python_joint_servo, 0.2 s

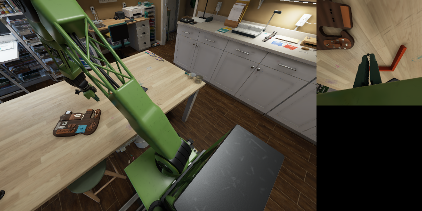R joints -15 39 114 -16 35 -44, 746 140 63, -5 -18 -98, 95 -31 0, 6. Torso joints 555. Base. Camera -2 146 710, 48 -41 -78, -65 -76 0
arm.servo_j([-0.255, 0.672, 1.983, -0.275, 0.603, -0.765])
arm.gripper.move(0.006)
torso.move(0.555)
base.move(0.000, 0.000, 0.000)

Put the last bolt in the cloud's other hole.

arm.servo_j([-0.272, 0.664, 1.987, -0.038, 0.498, -1.063])
arm.gripper.move(0.000)
